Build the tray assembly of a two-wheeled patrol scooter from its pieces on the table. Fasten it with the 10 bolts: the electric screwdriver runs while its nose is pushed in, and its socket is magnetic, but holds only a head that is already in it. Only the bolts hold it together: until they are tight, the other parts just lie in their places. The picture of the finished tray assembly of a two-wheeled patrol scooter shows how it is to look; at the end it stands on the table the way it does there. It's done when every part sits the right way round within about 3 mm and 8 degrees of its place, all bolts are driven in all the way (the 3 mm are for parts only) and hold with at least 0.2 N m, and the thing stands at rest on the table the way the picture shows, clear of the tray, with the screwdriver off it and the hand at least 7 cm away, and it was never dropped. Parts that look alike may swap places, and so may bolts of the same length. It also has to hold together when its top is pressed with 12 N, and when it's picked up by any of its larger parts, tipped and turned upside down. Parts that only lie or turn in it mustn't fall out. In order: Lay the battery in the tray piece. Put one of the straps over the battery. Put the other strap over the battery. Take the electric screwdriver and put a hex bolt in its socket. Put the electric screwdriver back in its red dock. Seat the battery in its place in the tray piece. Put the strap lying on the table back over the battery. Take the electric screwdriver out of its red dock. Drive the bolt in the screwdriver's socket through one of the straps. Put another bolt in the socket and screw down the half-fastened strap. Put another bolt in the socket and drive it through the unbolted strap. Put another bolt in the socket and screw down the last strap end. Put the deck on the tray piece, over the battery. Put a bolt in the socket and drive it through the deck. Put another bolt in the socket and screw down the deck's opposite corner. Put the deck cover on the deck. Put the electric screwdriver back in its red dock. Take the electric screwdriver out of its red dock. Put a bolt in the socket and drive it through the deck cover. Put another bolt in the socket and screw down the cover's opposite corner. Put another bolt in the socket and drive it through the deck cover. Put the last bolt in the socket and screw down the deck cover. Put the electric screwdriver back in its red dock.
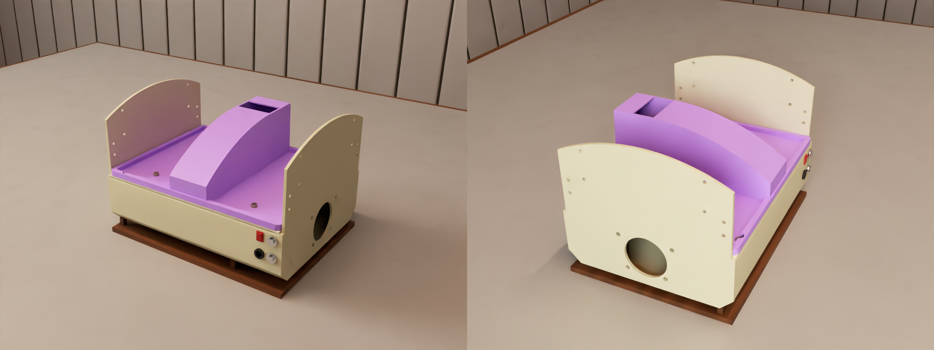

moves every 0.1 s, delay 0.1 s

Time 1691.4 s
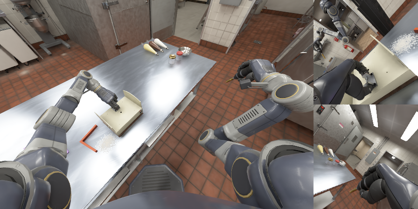C554 R597579348510580560513439578027t514527624i524568625m506569625r490543556l478542551e564624285 L429647351525597506422517560031t516475624i523430625m507429624r490457556l478458551e407591293

hold
L499500500
hold
hold
hold
hold
hold
hold
hold
hold
hold
hold
hold
hold
hold
hold
hold
Ri498485495
hold
hold
hold
hold
hold
hold
hold
hold
hold
hold
hold
hold
hold
hold
hold
hold
hold
hold
hold
hold
hold
hold
hold
hold
hold
hold
hold
Lt502465486
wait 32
L500501501501500501500t501472490i499514496m499517493
Lt500489497i500505499m499507498
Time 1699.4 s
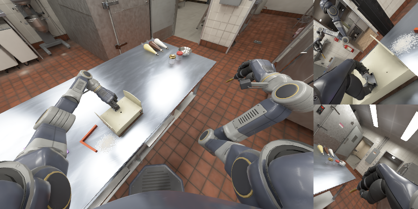C554 R597579348510580560513439578027t514526624i524568625m506569625r490543556l478542551e564624285 L429647351525597506422516560031t516475624i524429625m507429624r490457556l478458551e407591293

Lt500501500i500499500m500499500
Lt500502500i499498500m500498500
L499501500t499503500i499497500m500498500
Lt499504500i499497500m500497500
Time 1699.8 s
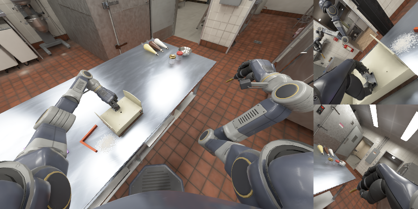C554 R597579348510580560513440579027t514526624i524568625m506569625r490543556l478542551e564624285 L429647351525597507422516560037t516477624i524425625m507426625r490457556l478458551e407591293

Ri497485495 Lt499512500i500490500m500489500r500501502l501502502
L500500498t499512500i500487500m500486500r500502506l500502505
Li500491500m500492500r500501505l500501504
Li500499500m500500501r500501503l500499504
